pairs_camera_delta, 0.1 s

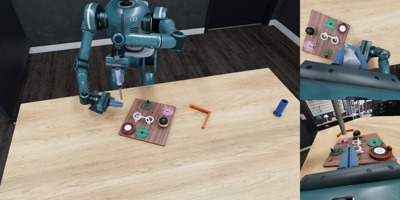R -167 27 1302, 98 18 -5, -16 71 -69, 2. L -160 -101 1157, -5 90 44, -99 -11 12, 28. Base. Camera 1044, -1 -70 -72

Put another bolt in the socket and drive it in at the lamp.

R: position x=+0 y=+0 z=+0 rotation rx=-0.2 ry=+0.0 rz=+0.1 grip=-2 | L: position x=-1 y=+11 z=+10 rotation rx=+0.0 ry=+0.0 rz=+0.1 grip=-27 | base forward=+0 left=+0 turn_left=+0.0
